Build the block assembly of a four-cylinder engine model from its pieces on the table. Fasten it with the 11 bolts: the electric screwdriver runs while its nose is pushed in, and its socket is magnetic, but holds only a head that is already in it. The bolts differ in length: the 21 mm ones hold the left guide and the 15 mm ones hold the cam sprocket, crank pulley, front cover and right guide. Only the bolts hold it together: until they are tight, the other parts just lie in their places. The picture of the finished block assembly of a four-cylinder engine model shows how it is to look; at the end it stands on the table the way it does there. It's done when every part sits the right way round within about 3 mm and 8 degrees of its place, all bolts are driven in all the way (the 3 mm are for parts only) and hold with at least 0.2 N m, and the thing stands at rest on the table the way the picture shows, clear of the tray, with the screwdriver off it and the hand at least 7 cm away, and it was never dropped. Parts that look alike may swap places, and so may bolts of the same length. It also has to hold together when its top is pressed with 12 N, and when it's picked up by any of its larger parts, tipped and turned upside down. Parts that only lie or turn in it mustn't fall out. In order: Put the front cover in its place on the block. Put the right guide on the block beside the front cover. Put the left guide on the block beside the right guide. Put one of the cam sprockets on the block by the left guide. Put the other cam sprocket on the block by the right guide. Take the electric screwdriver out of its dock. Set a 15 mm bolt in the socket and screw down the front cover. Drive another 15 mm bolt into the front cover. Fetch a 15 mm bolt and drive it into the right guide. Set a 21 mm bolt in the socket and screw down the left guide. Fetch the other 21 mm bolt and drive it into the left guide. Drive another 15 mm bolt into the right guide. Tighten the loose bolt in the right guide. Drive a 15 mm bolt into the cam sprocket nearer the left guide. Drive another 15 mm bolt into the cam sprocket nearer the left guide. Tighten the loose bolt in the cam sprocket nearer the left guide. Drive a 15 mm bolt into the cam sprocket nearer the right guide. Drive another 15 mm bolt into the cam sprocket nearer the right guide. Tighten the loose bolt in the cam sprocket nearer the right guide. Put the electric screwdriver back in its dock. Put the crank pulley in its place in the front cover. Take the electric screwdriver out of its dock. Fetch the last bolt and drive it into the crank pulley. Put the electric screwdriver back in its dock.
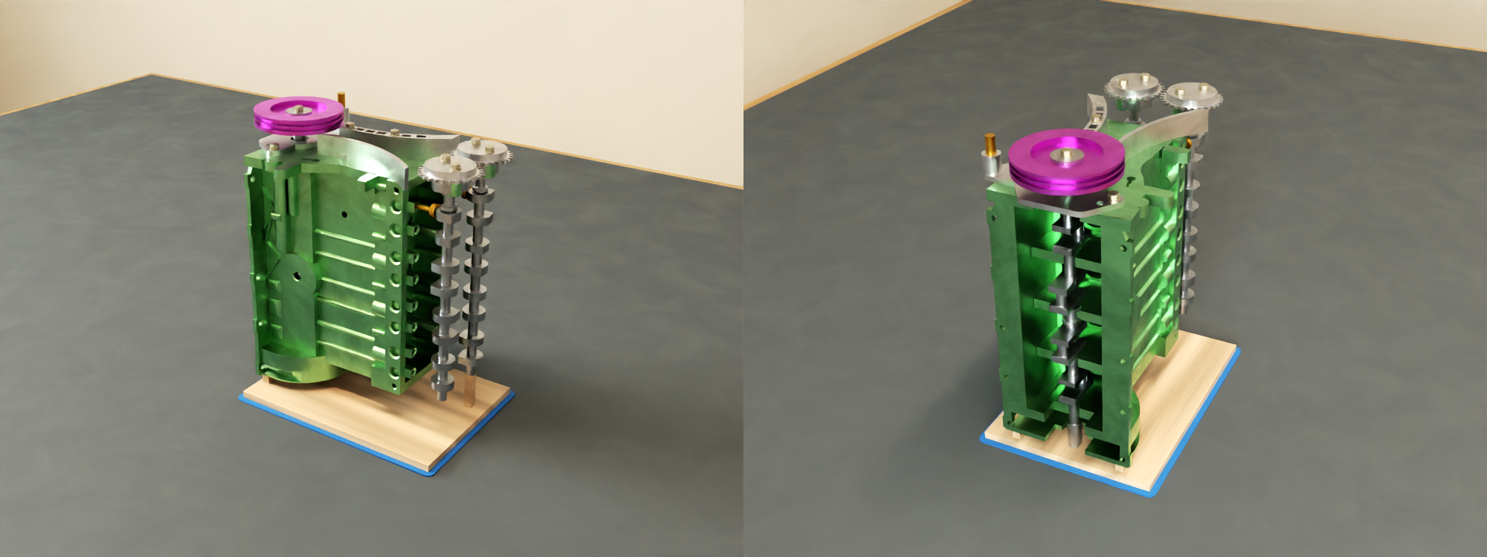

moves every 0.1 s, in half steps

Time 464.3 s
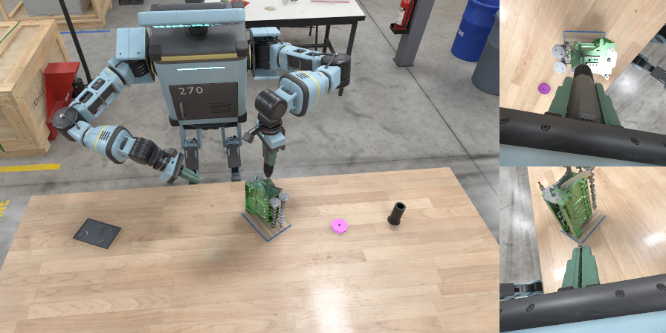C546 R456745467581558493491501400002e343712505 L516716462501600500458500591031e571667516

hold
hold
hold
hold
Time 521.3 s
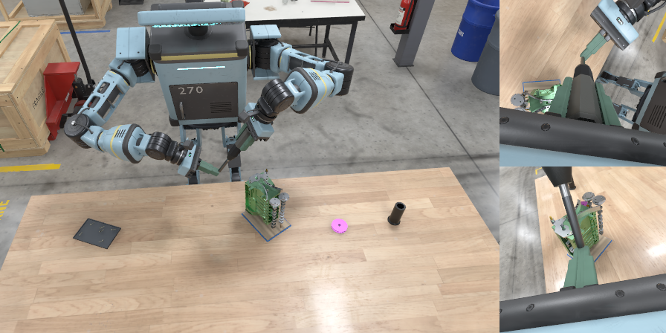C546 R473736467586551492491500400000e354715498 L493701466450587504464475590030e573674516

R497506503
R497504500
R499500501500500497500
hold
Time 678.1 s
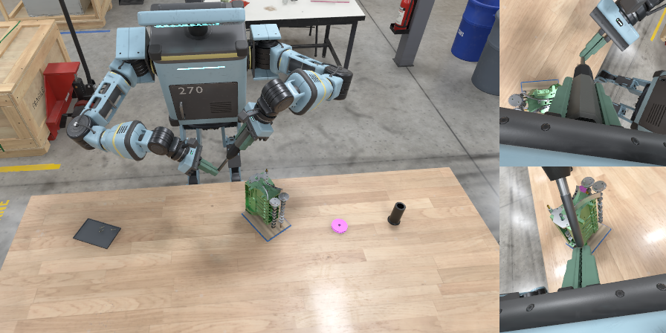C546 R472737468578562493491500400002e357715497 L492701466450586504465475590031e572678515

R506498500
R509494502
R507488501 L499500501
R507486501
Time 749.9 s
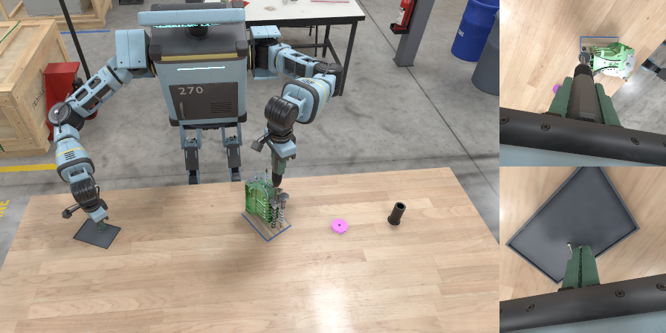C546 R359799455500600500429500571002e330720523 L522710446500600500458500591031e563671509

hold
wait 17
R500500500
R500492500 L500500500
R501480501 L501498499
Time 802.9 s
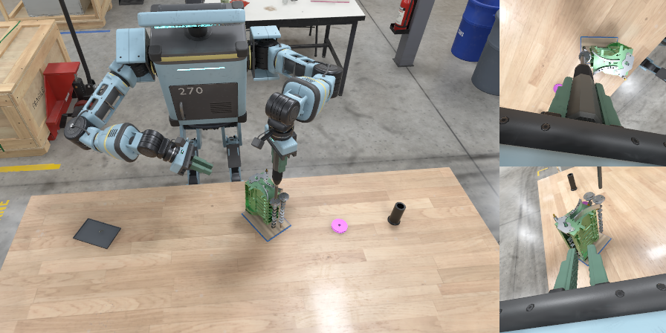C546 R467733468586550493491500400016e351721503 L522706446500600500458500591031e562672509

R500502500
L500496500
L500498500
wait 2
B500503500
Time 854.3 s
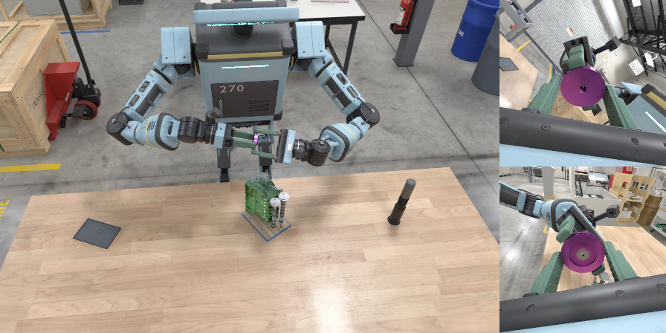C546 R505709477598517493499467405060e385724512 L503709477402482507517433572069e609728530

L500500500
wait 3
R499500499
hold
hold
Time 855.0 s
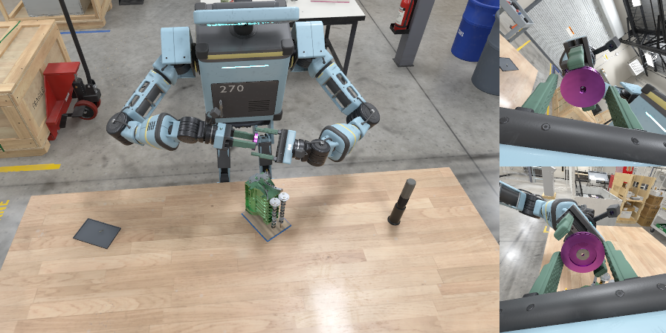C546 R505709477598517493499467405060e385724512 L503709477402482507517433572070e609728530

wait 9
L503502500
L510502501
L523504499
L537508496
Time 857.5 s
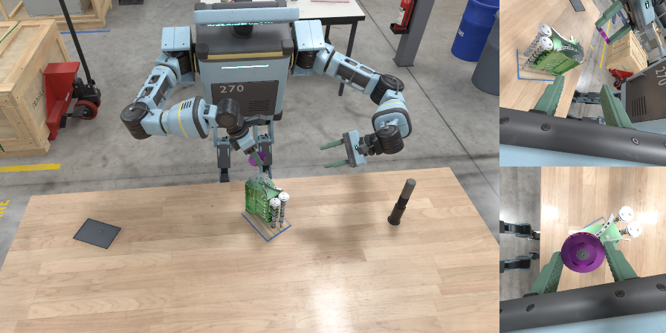C546 R507731477536593500533487407060e410697490 L564723471414550512479445581052e628703540

R497540497500496565500 L603522489493504458500e507462501
R499542499499496551500 L600522489491504459500
R500544500500496535500 L601522488491504459500
R500542500499498518500 L599522488491504459500
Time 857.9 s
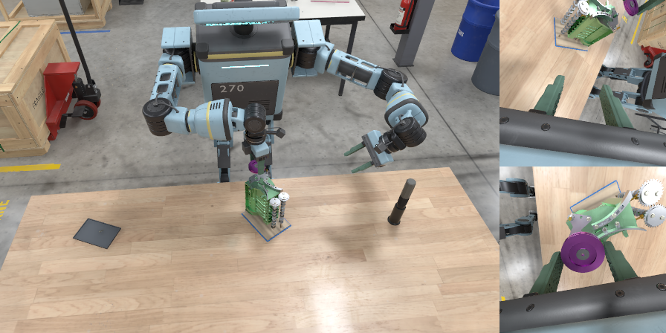C546 R507740477502600500538500408060e428690487 L587728469434574510466459585052e629696540

R499532499499500507500 L599518488493506458500
R500522500 L600516489493506458500
R501512501 L601518488491504459500
L603520486491504459500
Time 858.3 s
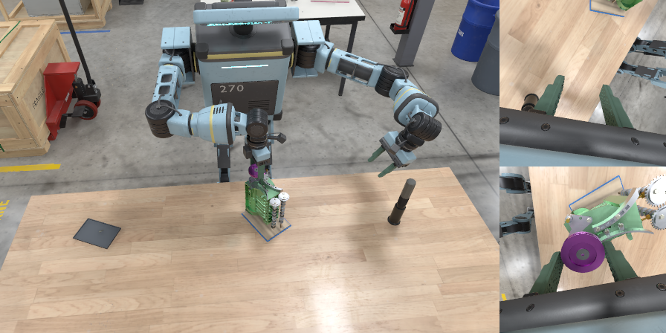C546 R506744477500600500538500407060e430692487 L609731466459591507459475588052e629692539

R500502500 L604520487491504459500
L606518489491506456500
L600516489491504459500
L589512487492504465500
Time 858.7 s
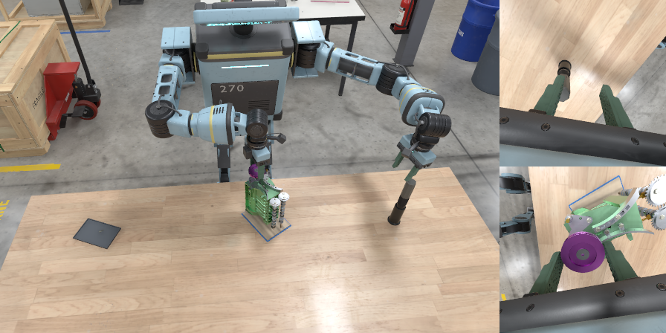C546 R506744477501600500538500407060e430693487 L631735464488599502457492590052e629690539

L569510487493504472500
L545506490496504480500
L522502493497502489500
L508500497
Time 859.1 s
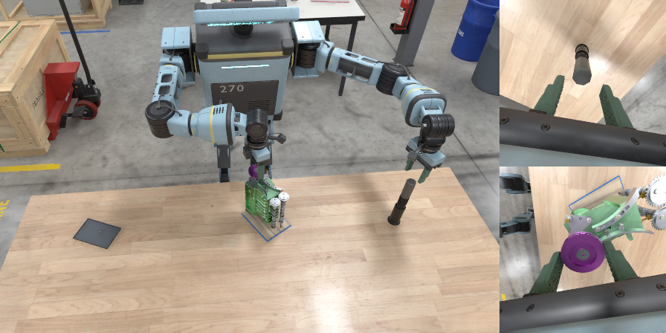C546 R506744477501600500538500407060e430693487 L640736463500600500458500591052e629689539

hold
hold
L499502499
hold
hold
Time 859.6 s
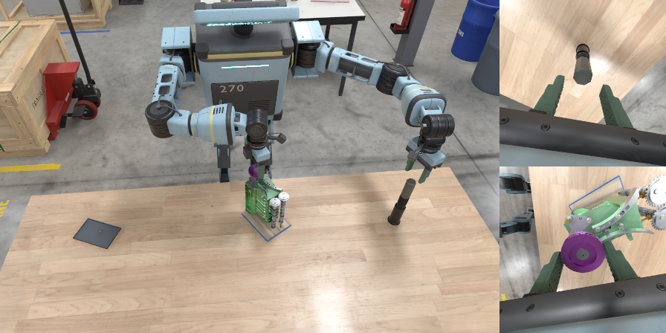C546 R506744477501600500538500407060e430693487 L640736463500600500458500591052e629690539

hold
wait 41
R500504500
R499510501
R499518501
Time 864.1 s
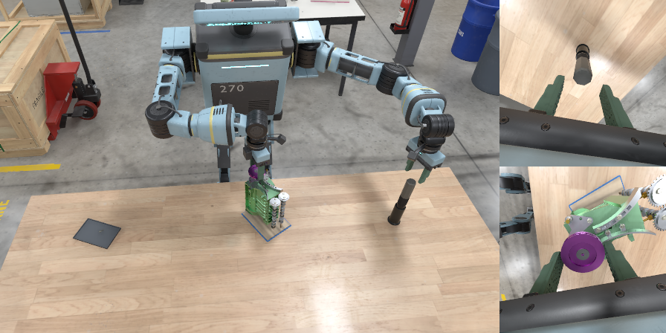C546 R506746477501600500538500407060e430693487 L640736463500600500458500591052e629690539

R499520499
R499520499
R499516499
R500512500
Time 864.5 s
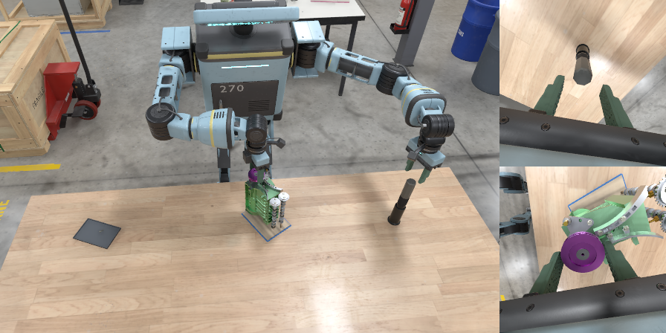C546 R506750476501600500538500407060e430695487 L640736463500600500458500591052e629690539

R500508500
R501504501
R501502501
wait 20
R500500500500500500514
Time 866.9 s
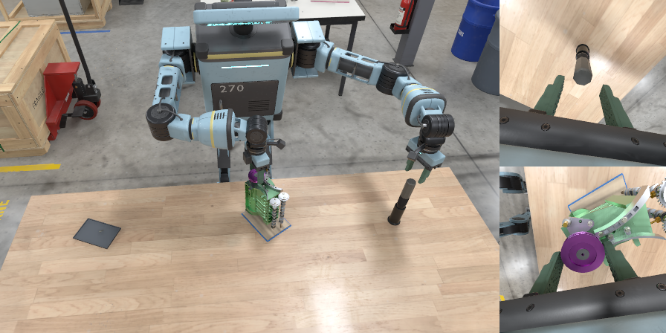C546 R506750477501600500538500407060e430696487 L640736463500600500458500591052e629690539

R500500500500500500505
hold
hold
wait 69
L500502500
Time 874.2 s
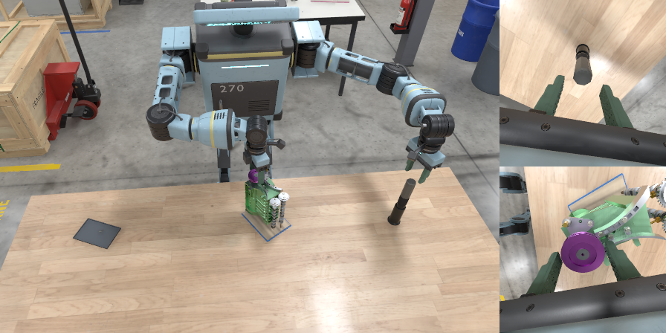C546 R506750477501600500538500407065e430696487 L640736463500600500458500591052e629690539

R500496500 L500506500
R500486500 L500516500500498500500
R501472499 L501528499
R496464499500502500460 L501540499500496500500
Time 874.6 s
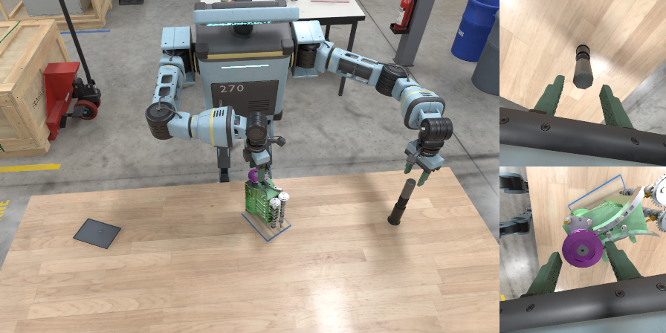C546 R506746476501600500538499407063e430694487 L640740462500600500457500590052e629691539

R481462496500510500460 L500550500e500510500
R463470493500520500460 L500556500
R443488491500530500473 L500558500
R426508489500540500500 L499560499
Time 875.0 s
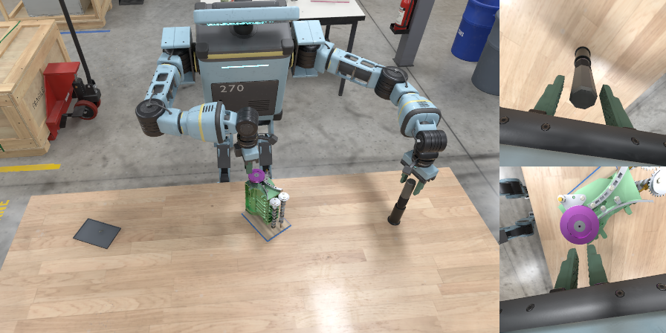C546 R497742475501600499521499402015e423692487 L640753462500600500456500590052e629694539

R416522485501548499500 L500552500
R410528482503550500500 L501542501
R407530482501550501500 L500528503
R405530485500552500500 L499516501
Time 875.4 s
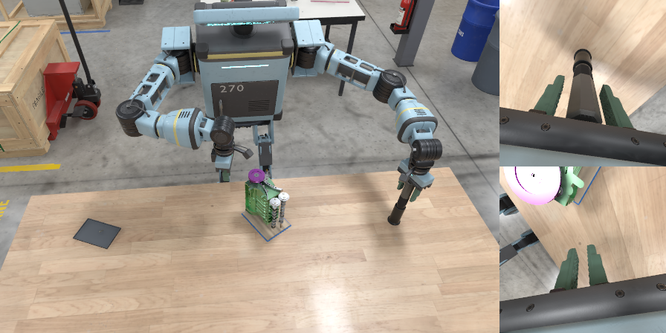C546 R477748471501600500483500401015e405695492 L640761463500600500456500590052e628698539

R403530487500552500500e419508534
R403532487500552500500
R405532485500552500500
R407532485501550501500 L500500500
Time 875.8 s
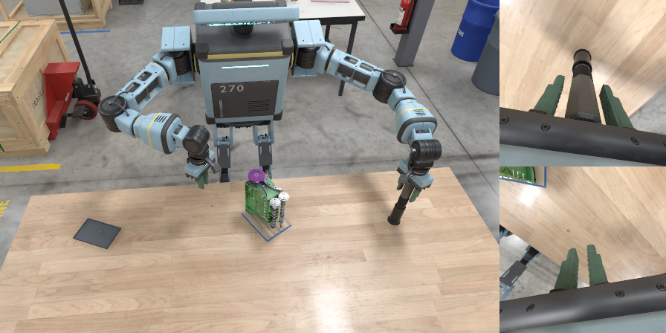C546 R459754469501600500450500413015e388697500 L640761463500600500456500590052e628698539

R407530482501550501500
R407532482500552500500
R406534484500552500500
R406534484499552501500
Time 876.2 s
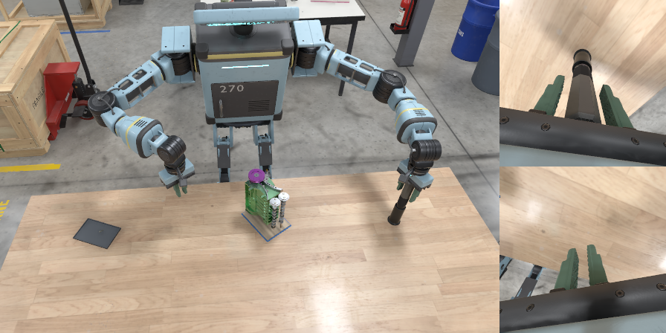C546 R436762465501600500418501442015e376700510 L640761463500600500456500590052e628698539

R404534482499550501500e459498541
R403534484500552500500
R406530484500552500500
R405530485500552500500
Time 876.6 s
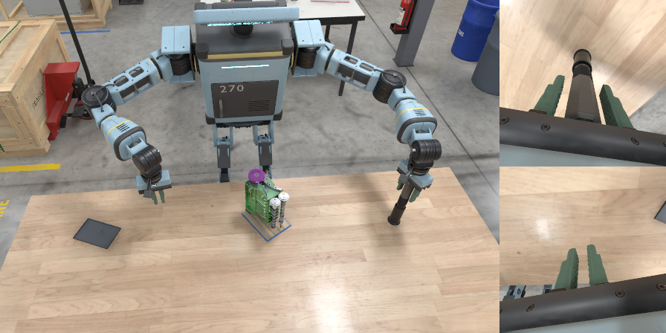C546 R416769461500600500402500478015e367700519 L640761463500600500456500590052e628698539

R405530485500550500500
R405532485500550500500
R407532485500552500500
R407532485499552501500
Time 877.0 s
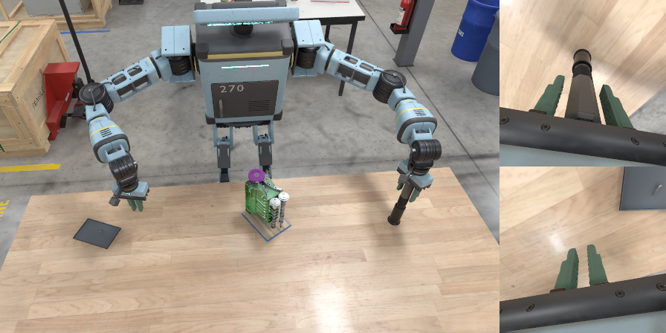C546 R395776458501600500401501517015e363701525 L640761463500600500456500590052e628698539

R407532485499552501500
R407532485500552500500
R405532485500552500500e500504500
R405532485500548500500
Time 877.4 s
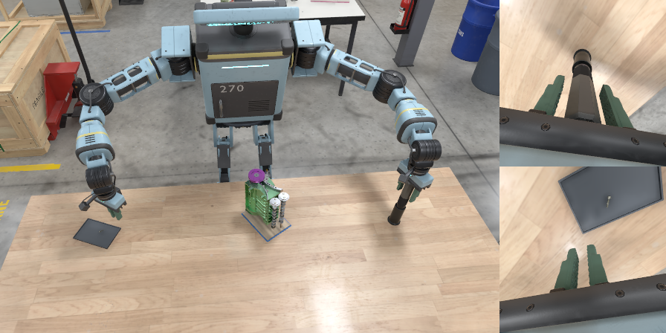C546 R375783455501600500415500553015e362702527 L640761463500600500456500590052e628698539

R412528486499544501500
R429522489499538501500
R453514492500526500500
R473506494500514500500
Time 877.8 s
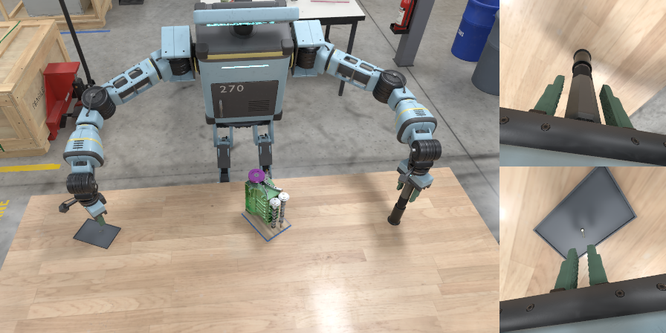C546 R362787452501600500430501571015e364705525 L640761463500600500456500590052e628698539

R489502498
hold
hold
hold
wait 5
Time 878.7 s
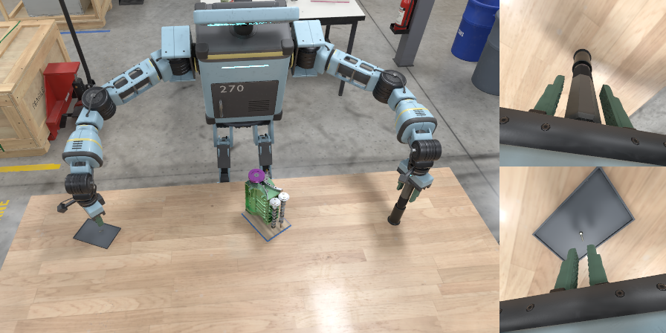C546 R361787452501600500431501573015e364705524 L640761463500600500456500590052e628698539

L500500500500500500460
L500500500500500500460
L500500500500500500460
L500500500500500500465
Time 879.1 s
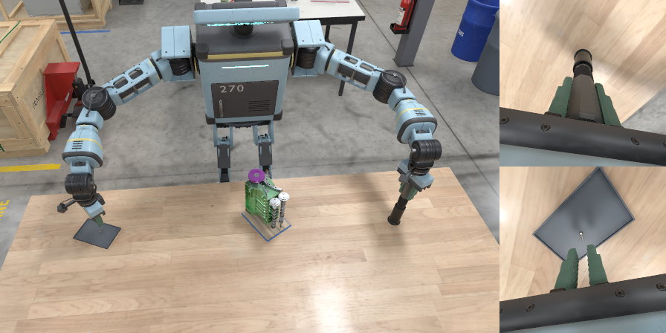C546 R361787452501600500431501573015e364705524 L640761462500600499456501590031e628698539

hold
hold
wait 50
R500502500500500500496
R500508500 L499496501
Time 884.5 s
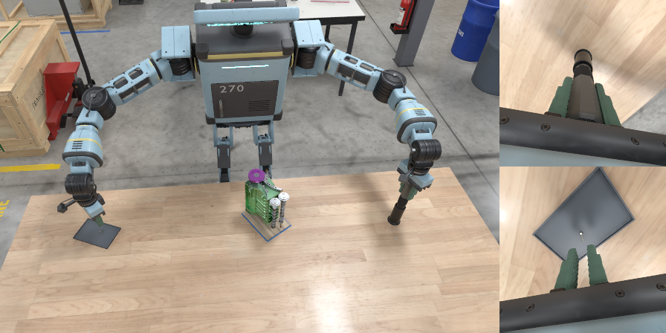C546 R361787452501600500431501573011e364705524 L640761463500600499456501590031e629698539

R500516500 L500488500
R500526500 L500474500
R500534500 L499460499
R499536501 L499444499
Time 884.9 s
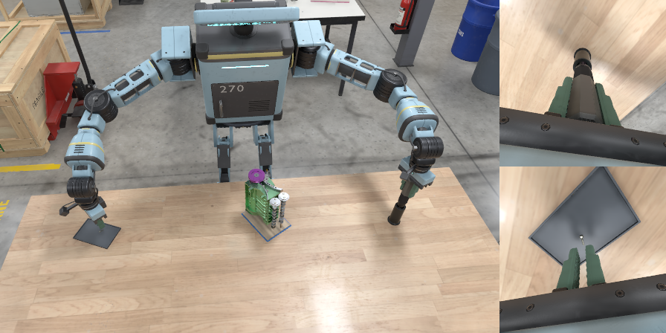C546 R361792452501600500431501573011e366707523 L640757463500600500456500590031e629696539

R499534501501502501500 L501430499
R500526500 L500422497
R500520500 L496420499
R500512500 L482428499501500501500
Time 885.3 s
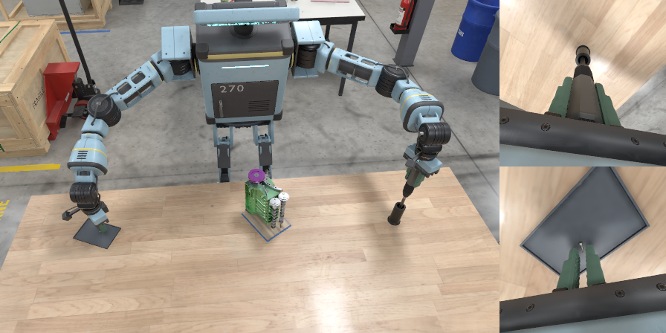C546 R361798452500600501432500573011e369711521 L640741462500600500456500590031e629691539

R500506500 L463436501502500504500
L438452502502500507500
R499502501 L422464504500500508500
L411470505499500510500
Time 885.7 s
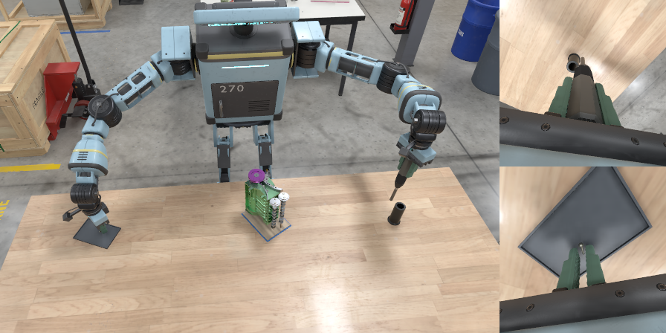C546 R361799452500600501432500573011e369711521 L628731463496600501456498590031e629688539

L404474507500500511500e499492499
L400476505502500513500
L400476503500500511500
L401478504502502510500
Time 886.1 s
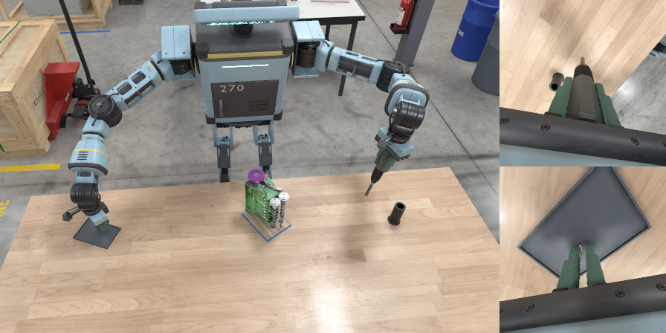C546 R361799452500600500432500573011e369711521 L607725464488599501456494590031e628687537

L404476504502502510500
L401476501500500511500
L402478500500500511500
L401478498500500511500
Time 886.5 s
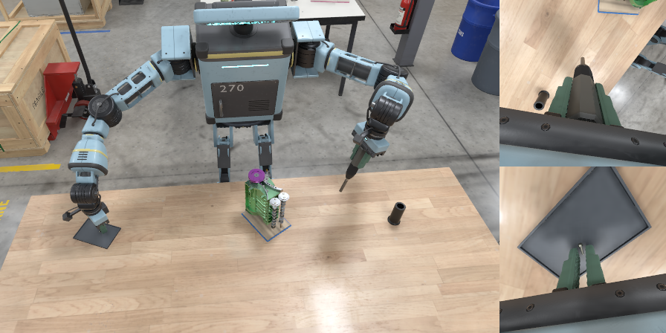C546 R361799452500600500432500573011e369711521 L585721464480598501457490590031e625687532

L404478501500500511500e479492470
L402476502500500511500
L403476505500502511500
L400474503500502511500
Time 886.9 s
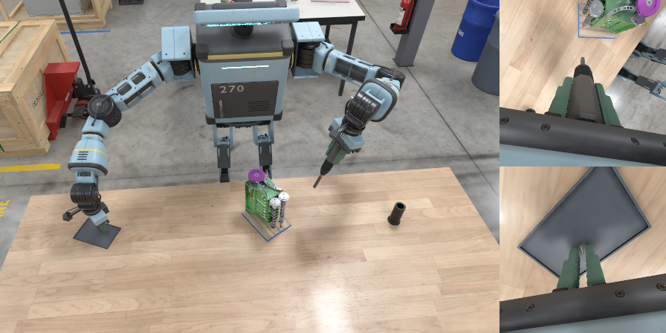C546 R361799452500600500432500573011e368711521 L567717464474596502458487590031e620686525

L401478501500500511500
L402480502502500513500
L405480502500500511500
L404478504500500511500
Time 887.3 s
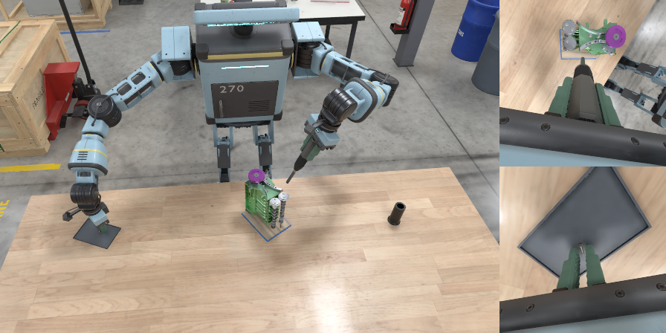C546 R361799452500600501432500573011e369711521 L543712465465594503460482590031e612686517

L403476505500500511500
L404478504500502511500e453488468
L404478501500502511500
L404476501500500511500
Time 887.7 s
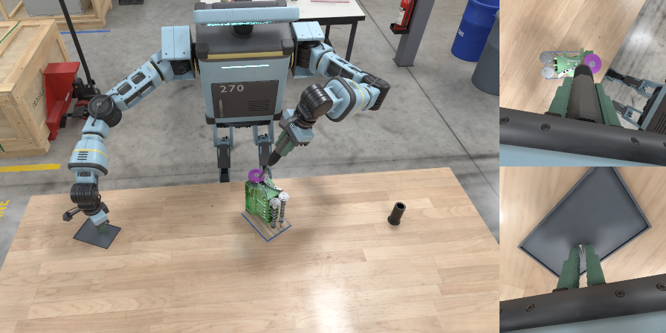C546 R361799452500600500432500573011e369711521 L522707466457590504463479590031e601684510

L405480502502500510500
L415478503500500508500
L428480504500500508500
L448486503499500507500
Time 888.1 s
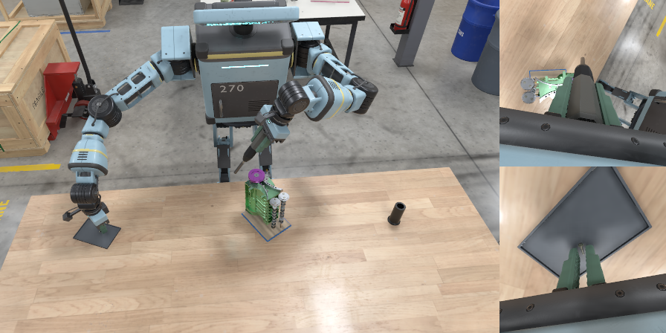C546 R361799452500600500432500573011e369711521 L505704466452588504464476590031e590683504

L470492503500500506500
L489494500500500503500
L497496500
L500498500
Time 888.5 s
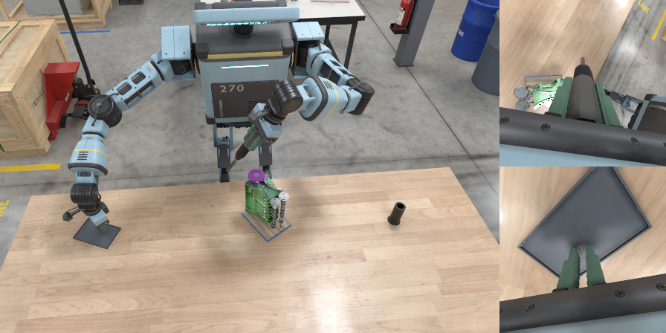C546 R361799452500600500432500573011e369711521 L499702466450586504465475590031e587683503

hold
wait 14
R500500500500500500489
hold
hold
